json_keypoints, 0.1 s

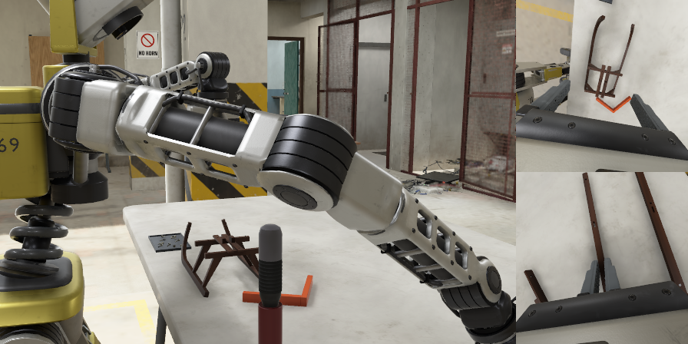R 608 -428 21, 55 -10 -83, -17 -99 0, 11. L 331 260 273, 0 0 -100, 100 0 0, 110. Base. Camera 24 -956 447, 32 93 -16, 95 -32 0
{"right": {"points": [542.2, -416.6, 120.6, 610.6, -413.1, 20.9, 605.3, -443.4, 21.0]}, "left": {"points": [331.6, 259.9, 392.6, 396.3, 259.6, 272.5, 266.5, 260.1, 272.7]}, "base": [0.0, 0.0, 0.000]}

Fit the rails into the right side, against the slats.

{"right": {"points": [542.2, -415.5, 139.6, 609.7, -417.4, 39.9, 606.3, -437.1, 40.0]}}
